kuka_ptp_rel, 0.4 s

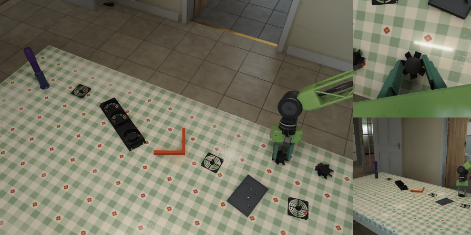R joints 1 61 72 30 56 61, 1040 79 25, -7 42 -91, 99 15 -1, 47. Torso joints 605. Base. Camera 1356 780 1084, 11 -62 -78, -98 -17 0

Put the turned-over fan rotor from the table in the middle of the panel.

PTP_REL {A1 -0.06, A2 0.24, A3 -0.06, A4 0.05, A5 -0.14, A6 -0.05}
GRIP(6.7)
